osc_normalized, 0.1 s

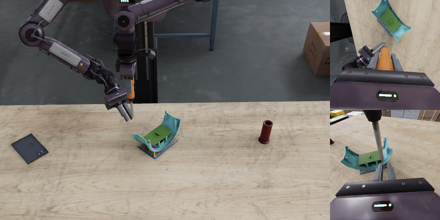R 401 -39 113, 72 51 -47, 57 -82 0, 12. L 415 -22 285, 0 0 -100, 100 -6 0, 35. Base. Camera 1564 95 1176, -75 1 -66, 2 100 0

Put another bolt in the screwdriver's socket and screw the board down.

[-0.031, -0.056, 0.019, 0.036, 0.049, -0.042, 0.79, -0.005, 0.103, -0.027, 0.001, 0.000, 0.021, 1.00, 0.000, 0.000, 0.000]
